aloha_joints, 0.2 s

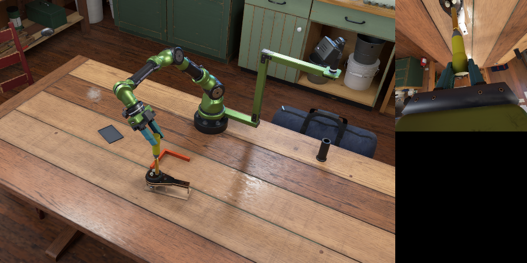R joints 34 39 38 61 -17 107 -128, 496 14 282, 0 65 -76, -100 0 0, 35. Camera 1486 705 1348, -67 -35 -65, -49 87 3
[0.599, 0.681, 0.658, 1.071, -0.291, 1.866, -2.233, 0.37]

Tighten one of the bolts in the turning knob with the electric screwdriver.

[0.599, 0.685, 0.657, 1.078, -0.290, 1.859, -2.232, 0.26]
